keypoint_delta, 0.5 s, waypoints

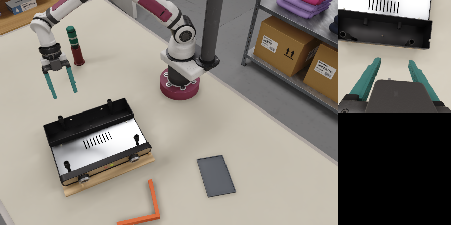R -360 815 788, 14 94 -31, -89 -2 -46, 60. Camera 970, 1 76 65, 100 -1 0

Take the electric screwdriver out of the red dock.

R483452691494501489485502511
